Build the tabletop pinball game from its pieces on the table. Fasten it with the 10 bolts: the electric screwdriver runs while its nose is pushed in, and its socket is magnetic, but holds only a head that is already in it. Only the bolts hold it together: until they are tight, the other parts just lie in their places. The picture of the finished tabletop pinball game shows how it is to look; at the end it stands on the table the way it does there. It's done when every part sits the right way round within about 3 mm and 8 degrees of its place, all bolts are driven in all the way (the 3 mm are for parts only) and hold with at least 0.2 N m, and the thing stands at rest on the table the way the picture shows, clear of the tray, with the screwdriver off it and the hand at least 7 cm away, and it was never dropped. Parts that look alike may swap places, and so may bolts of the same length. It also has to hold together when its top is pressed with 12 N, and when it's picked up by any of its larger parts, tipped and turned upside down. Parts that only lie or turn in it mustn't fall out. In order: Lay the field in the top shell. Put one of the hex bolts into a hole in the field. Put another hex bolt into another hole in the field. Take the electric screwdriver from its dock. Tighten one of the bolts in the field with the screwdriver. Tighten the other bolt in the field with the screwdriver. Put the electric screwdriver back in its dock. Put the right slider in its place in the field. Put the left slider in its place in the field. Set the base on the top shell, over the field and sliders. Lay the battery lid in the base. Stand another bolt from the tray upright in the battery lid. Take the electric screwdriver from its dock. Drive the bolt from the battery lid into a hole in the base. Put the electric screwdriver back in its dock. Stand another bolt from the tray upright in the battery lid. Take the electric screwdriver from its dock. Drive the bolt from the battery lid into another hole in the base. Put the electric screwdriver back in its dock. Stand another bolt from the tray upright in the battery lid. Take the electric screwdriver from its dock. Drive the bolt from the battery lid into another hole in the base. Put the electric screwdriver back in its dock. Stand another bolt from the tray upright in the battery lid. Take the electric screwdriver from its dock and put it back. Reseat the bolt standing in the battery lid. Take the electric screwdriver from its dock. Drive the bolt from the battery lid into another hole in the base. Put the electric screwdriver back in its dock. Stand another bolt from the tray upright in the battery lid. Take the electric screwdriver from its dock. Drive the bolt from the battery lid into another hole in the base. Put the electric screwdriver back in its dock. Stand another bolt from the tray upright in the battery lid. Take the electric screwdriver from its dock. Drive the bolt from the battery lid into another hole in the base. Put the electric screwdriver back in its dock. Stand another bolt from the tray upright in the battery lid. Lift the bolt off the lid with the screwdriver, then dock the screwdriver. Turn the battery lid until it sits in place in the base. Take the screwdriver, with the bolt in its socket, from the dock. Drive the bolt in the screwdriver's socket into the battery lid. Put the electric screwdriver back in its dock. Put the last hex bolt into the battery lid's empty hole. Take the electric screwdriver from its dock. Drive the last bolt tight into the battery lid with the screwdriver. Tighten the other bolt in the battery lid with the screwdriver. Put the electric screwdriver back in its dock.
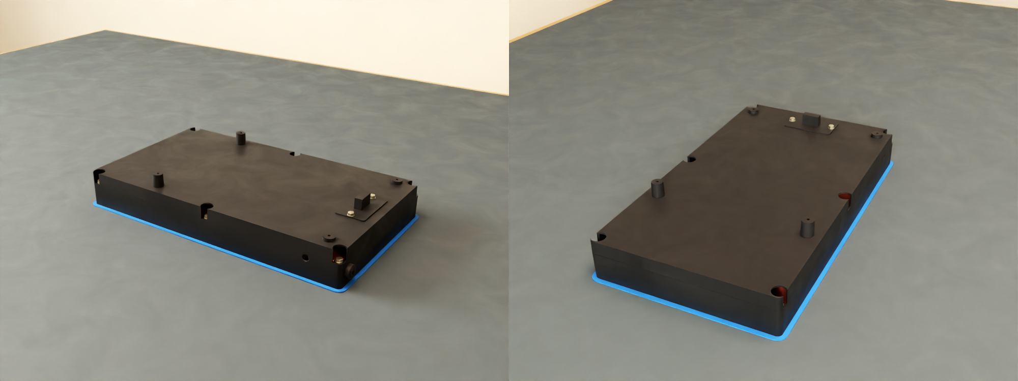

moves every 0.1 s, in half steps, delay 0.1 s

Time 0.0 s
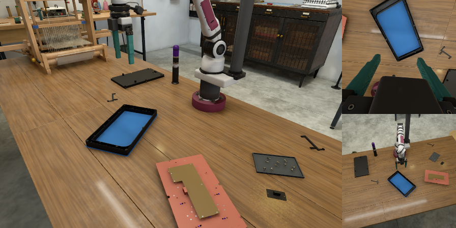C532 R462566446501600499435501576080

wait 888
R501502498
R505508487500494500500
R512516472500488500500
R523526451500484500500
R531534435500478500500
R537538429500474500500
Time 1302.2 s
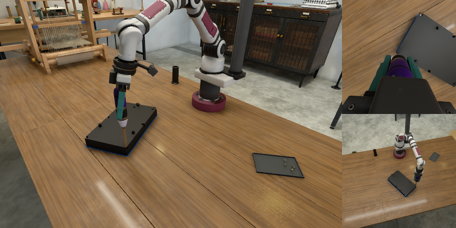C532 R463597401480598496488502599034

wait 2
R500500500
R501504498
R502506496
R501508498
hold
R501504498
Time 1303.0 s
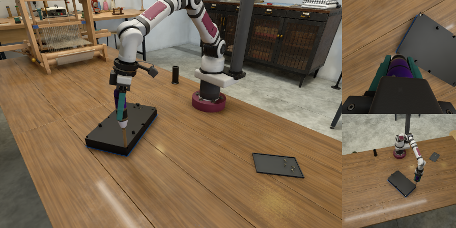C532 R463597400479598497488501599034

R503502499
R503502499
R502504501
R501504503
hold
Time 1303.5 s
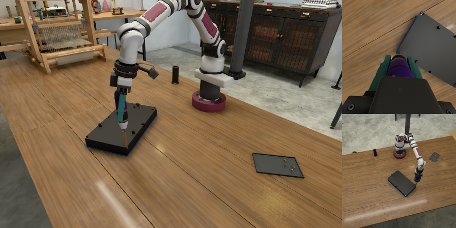C532 R463599400479598497488501599034

R499506502
R497506501
R498506499
hold
R501506498
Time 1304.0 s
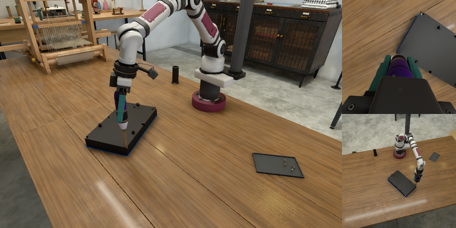C532 R463599400479598496488501599034

R503506499
R502508501
hold
R501506503
R499506502
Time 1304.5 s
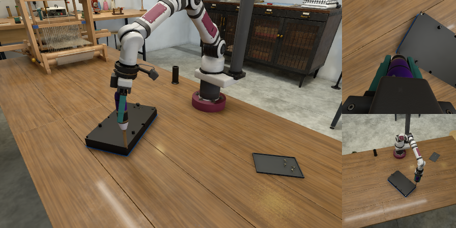C532 R463599400479598497488501599034

hold
R497508501
R498508499
hold
R500508500
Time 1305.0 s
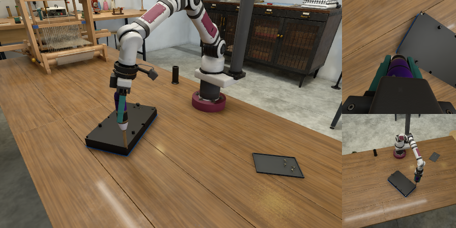C532 R463600400479598497488501599034

R502508501
hold
R500508500
hold
hold
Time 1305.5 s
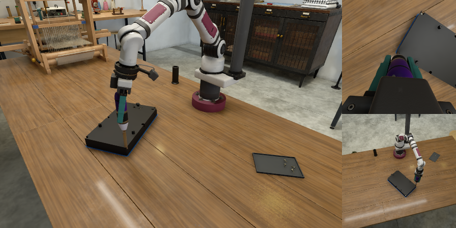C532 R463600400479598497488501599034

R500508500
hold
R500508500
hold
hold
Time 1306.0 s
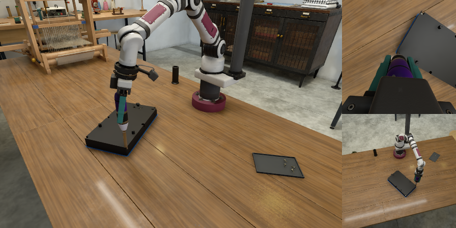C532 R463600400479598497488501599034

R500508500
hold
hold
R500508500
hold
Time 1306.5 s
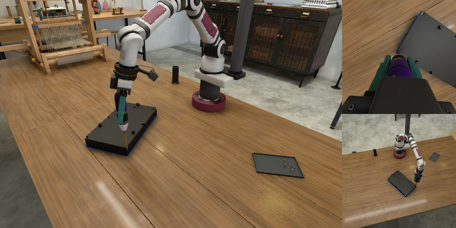C532 R463600400479598497488501599034

hold
hold
hold
hold
hold
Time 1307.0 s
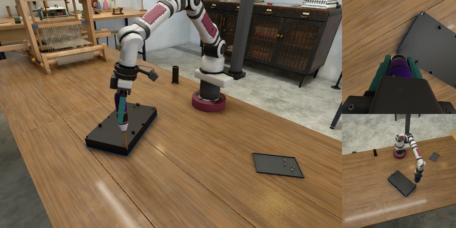C532 R463600400479598497488501599034

hold
hold
R503506499504500502500
R504506497
hold
R500498500
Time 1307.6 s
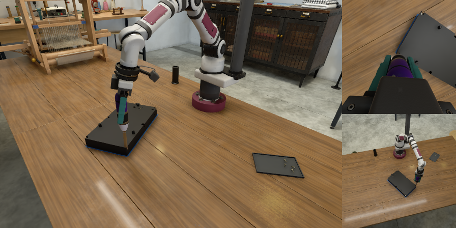C532 R463600400478597498488499599034

R500476500
R502470501
R500478500
R500492500502500501500
hold
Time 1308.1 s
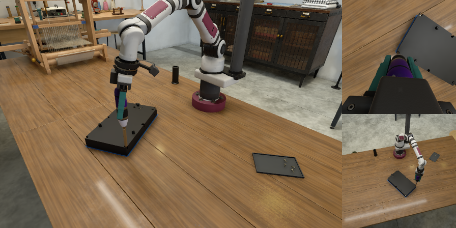C532 R463596400478598498488499599034

hold
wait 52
R498488504498500499500
R495474511495502497500
R483472534496508498500
R469480561498516499500
